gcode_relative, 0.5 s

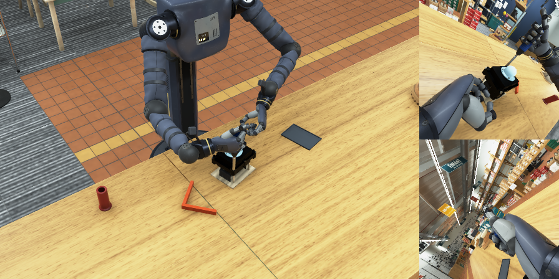R 623 -211 291, -28 95 16, 96 27 7, 0, tips 68 94 79, 22 37 74, 5 29 65, -11 28 64, -28 40 74. L 484 -94 105, -21 -89 -41, -97 14 18, 3, tips 18 -34 106, 18 -61 108, 6 -43 74, -10 -40 66, -22 -39 59. Base. Camera 1607 -1094 1415, -60 44 -67, 60 80 -1

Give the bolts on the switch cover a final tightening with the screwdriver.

T1 G91 G1 X-0.8 Y1.5 Z-10.5
T2 G91 G1 X0.0 Y0.0 Z0.0 A0.0 B0.0 C0.0 S2.9
